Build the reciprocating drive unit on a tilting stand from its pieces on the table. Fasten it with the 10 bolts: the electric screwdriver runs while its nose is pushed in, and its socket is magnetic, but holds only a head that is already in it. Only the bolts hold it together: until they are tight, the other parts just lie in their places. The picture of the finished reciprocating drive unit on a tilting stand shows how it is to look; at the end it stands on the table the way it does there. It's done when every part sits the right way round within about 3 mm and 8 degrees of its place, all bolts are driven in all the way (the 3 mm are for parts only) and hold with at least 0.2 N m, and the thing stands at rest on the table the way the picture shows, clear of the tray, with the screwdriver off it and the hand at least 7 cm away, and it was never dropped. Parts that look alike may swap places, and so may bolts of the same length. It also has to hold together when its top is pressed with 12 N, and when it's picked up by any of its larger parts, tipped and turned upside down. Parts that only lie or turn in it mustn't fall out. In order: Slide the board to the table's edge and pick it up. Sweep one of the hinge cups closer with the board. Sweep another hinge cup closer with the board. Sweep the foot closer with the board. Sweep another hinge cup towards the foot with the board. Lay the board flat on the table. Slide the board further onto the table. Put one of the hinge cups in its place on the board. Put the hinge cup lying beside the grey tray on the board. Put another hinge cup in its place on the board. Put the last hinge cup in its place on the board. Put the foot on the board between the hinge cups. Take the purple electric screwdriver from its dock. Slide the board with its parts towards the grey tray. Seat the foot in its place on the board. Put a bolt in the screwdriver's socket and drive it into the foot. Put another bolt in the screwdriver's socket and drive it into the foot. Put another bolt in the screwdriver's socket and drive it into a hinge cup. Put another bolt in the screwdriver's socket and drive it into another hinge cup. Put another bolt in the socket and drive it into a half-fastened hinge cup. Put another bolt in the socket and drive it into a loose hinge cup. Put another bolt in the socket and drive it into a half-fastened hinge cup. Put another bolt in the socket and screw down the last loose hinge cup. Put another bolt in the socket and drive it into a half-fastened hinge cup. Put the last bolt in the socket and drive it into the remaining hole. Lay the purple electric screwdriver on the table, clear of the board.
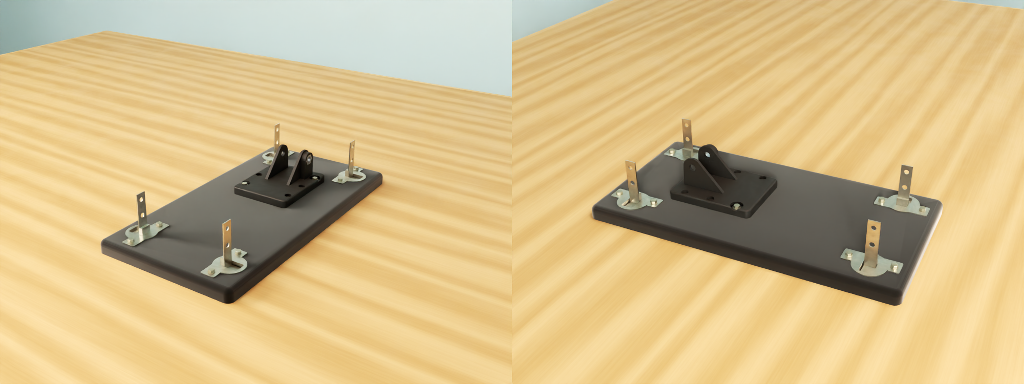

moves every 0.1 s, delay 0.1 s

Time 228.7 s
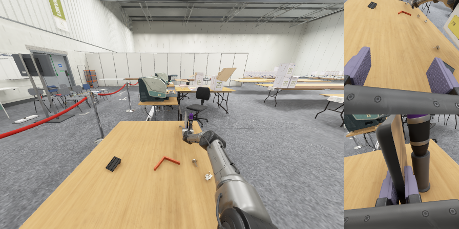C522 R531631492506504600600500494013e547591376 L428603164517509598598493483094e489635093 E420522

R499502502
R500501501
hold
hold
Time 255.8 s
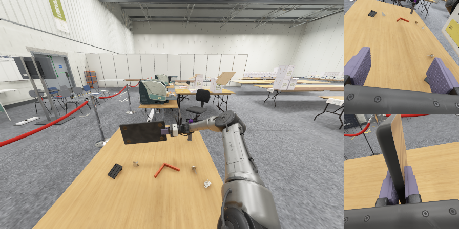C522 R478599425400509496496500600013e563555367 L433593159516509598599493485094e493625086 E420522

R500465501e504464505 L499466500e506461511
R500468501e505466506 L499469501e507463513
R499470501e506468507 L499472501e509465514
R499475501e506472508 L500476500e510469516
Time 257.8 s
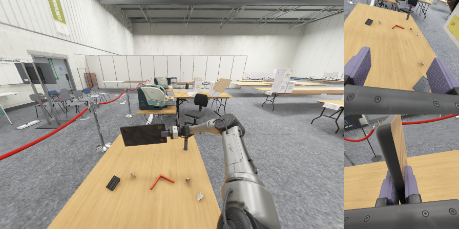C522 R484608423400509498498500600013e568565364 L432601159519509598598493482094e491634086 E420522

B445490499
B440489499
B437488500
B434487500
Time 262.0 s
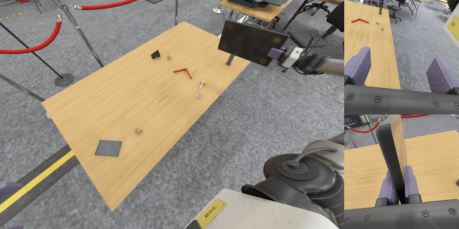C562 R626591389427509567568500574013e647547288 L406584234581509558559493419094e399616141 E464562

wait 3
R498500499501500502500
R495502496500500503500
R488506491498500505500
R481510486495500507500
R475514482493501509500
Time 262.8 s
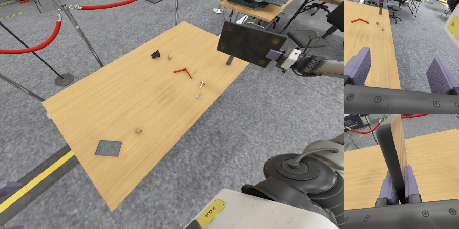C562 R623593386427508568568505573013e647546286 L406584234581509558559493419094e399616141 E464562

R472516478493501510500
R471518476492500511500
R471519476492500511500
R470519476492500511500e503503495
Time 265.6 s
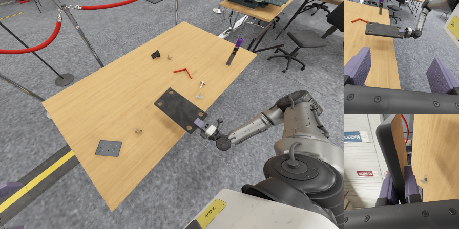C562 R532653316427501568509599508013e623602310 L406584234581509558559493419094e399616141 E464562

R482522485496500507500
R488524490498499505500
R494526494499500503500e484519499
R498525498500500502500
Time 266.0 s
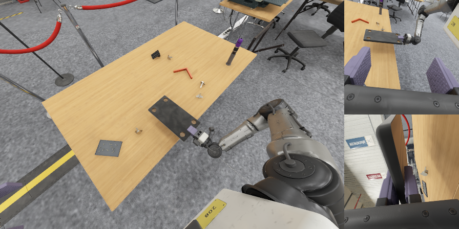C562 R525663311427500568501600501013e615614309 L406584234581509558559493419094e399616141 E464562

R499522501
R500518501
R500512501
R500505500
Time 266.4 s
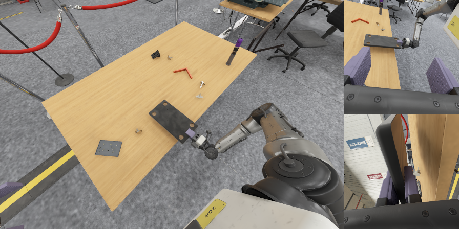C562 R525673310427500568500600500013e611618308 L406584234581509558559493419094e399616141 E464562

R500501501
R500499501
hold
hold
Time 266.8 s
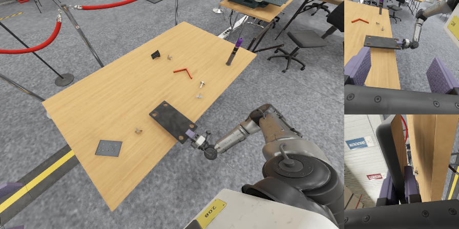C562 R525674310427500568501600500013e611619308 L406584234581509558559493419094e399616141 E464562

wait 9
R500501500
R500504500
R500509500
R500512500
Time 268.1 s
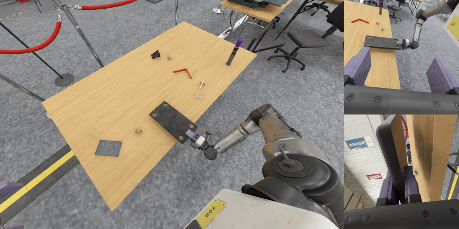C562 R525675310427500568501600500013e610620307 L406584234581509558559493419094e399616141 E464562

R500513500
R500512500
R500510500
R500508500
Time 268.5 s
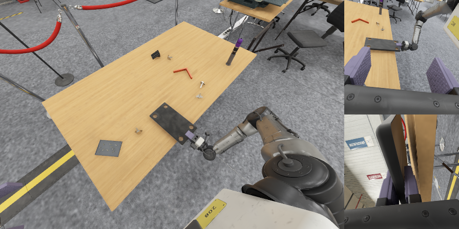C562 R525681310427500568500600500013e609622306 L406584234581509558559493419094e399616141 E464562

hold
R500500501
R500499501
hold
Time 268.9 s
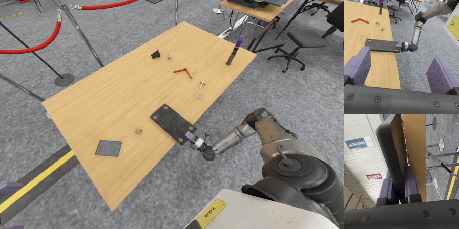C562 R525683310427500568501600500013e608624306 L406584234581509558559493419094e399616141 E464562

hold
hold
R500501501
R499502501
R499502501
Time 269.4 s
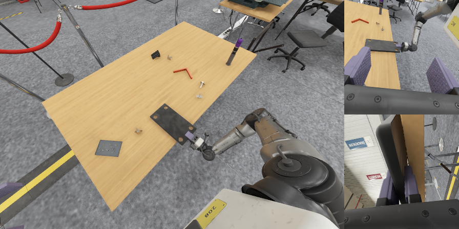C562 R525684310427500568501600500013e608624306 L406584234581509558559493419094e399616141 E464562

R500502501
R500502500
R500501500e496502502
R500501500
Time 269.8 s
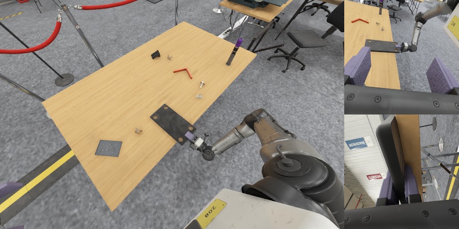C562 R525685310427500568500600500013e607625305 L406584234581509558559493419094e399616141 E464562

R499502500
R500499500501500501500
hold
hold
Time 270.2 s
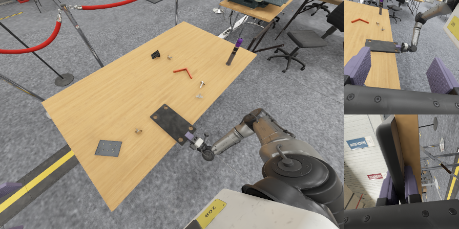C562 R525685310427500568500600501013e606625306 L406584234581509558559493419094e399616141 E464562

hold
hold
hold
R499500501500500500527
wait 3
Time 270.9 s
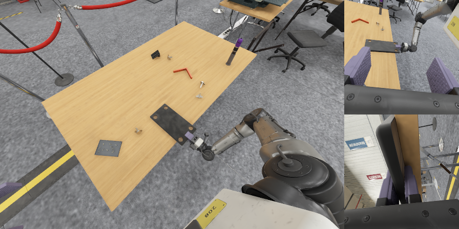C562 R525685310427500568500600500013e606625306 L406584234581509558559493419094e399616141 E464562

hold
hold
hold
hold
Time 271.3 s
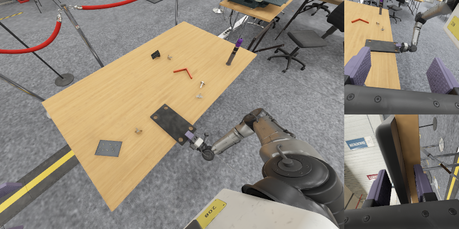C562 R525685311427500568500600500040e606625306 L406584234581509558559493419094e399616141 E464562

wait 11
R501500499
R503500497
R507501494
R511501491
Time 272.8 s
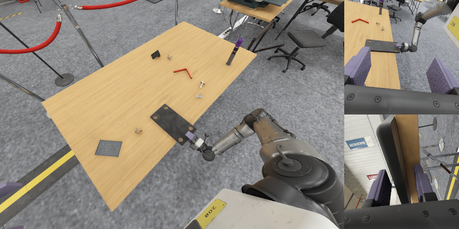C562 R525685310427500568500600500040e607625306 L406584234581509558559493419094e399616141 E464562

R516500486
R520499482
R523495480
R523490480500500500540
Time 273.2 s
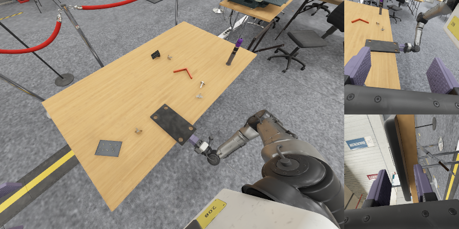C562 R533685303427500568500600500040e610624303 L406584234581509558559493419094e399616141 E464562

R518481484499500500540
R513473489498501500540e515483503
R505469499494501500540
R498470510488501500540
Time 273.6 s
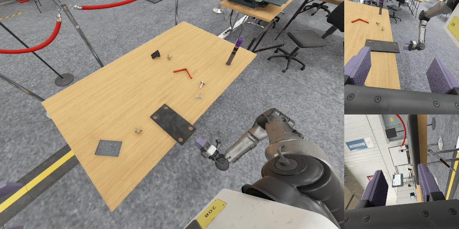C562 R540675297427502569501600497056e618619302 L406584234581509558559493419094e399616141 E464562

R491474520480502499533
R486479527474504499500
R485482529470505499500
R486485527469507498500
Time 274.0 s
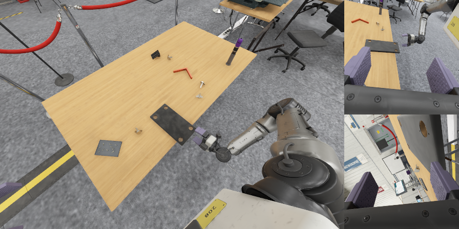C562 R535664308431530567501592460094e625602308 L406584234581509558559493419094e399616141 E464562

R488488523469509498500
R489492518469510498500e498478511
R491495513470512497500
R494496509471514495500
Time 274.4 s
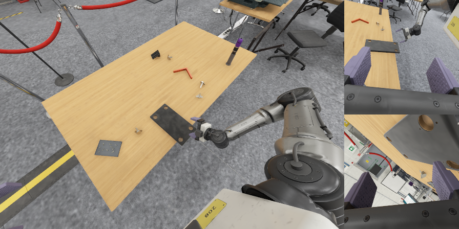C562 R530660316440557557495568427094e625594311 L406584234581509558559493419094e399616141 E464562

R497498502472516494500
R500500498473517493500
R502503493474519492500
R504504489475520491500
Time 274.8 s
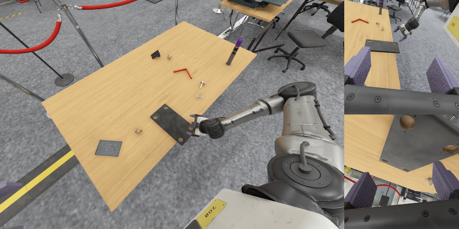C562 R530660317459582540479535409094e622590315 L406584234581509558559493419094e399616141 E464562

R507506484476521490500
R509508480478522489500
R512510476480522488500e486505508
R512512473481521487500
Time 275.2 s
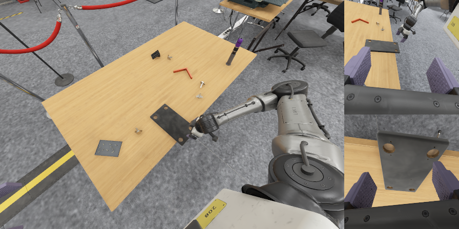C562 R534663308484597516449506414094e615592320 L406584234581509558559493419094e399616141 E464562

R512516476485517489500 L500500500
R510520480489513491500
R507522487493508494500
R502521495497504497500
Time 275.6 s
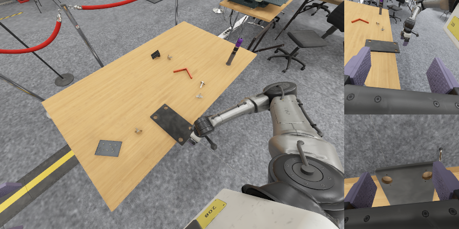C562 R538671299499600500433500426094e611597320 L406584234581509558559493419094e399616141 E464562

R500517499
R500511500
R500505501
hold
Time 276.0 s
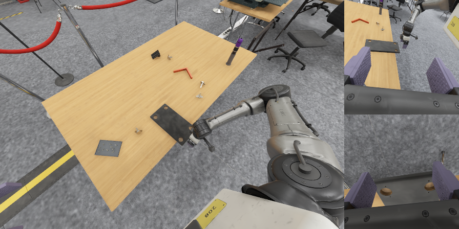C562 R538677299500600499432500427094e610600320 L406584234581509558559493419094e399616141 E464562

R500500500
hold
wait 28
R500502500
R499505500
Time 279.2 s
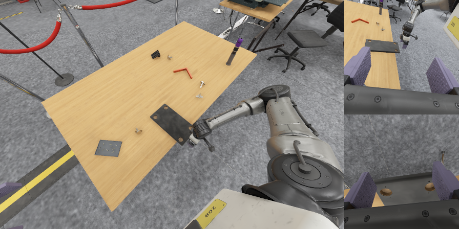C562 R538677299500600500432500427094e610600320 L406584234581509558559493419094e399616141 E464562

R497509500
R496513501
R496515501
R498514501501500501500
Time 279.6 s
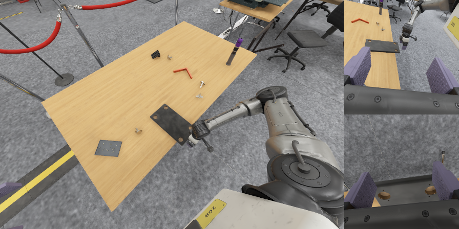C562 R536681299500600499432500427094e608603320 L406584234581509558559493419094e399616141 E464562

R499511501
R499507502
R496504504
R494501506
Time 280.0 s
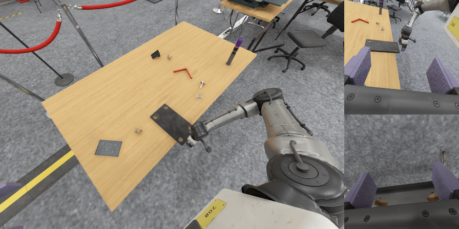C562 R536685300500600500432500427094e607604320 L406584234581509558559493419094e399616141 E464562

R491500509
R487500512
R483499515e485500507
R480499517
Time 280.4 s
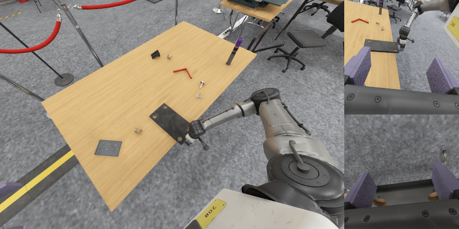C562 R533686303500600500432500427094e604605321 L407584234581509558559493419094e399616141 E464562

R480499519
R482499518
R482500518
R481500519
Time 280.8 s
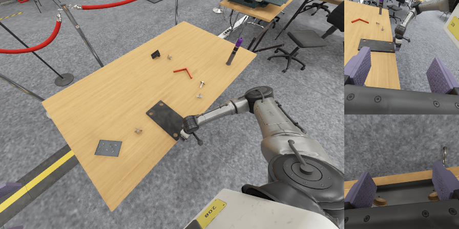C562 R525685311500600500432500426094e597605324 L407584234581509558559493419094e399616141 E464562

R480500519
R479501519
R480501519
R480501518
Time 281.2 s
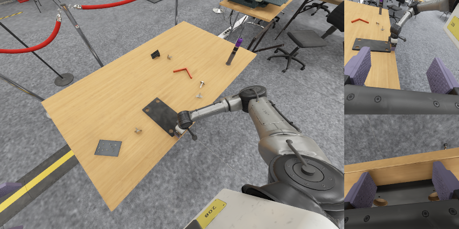C562 R517686318500600500432500427094e590606326 L406584234581509558559493419094e399616141 E464562

R484500515
R488500511
R493500506
R496500503
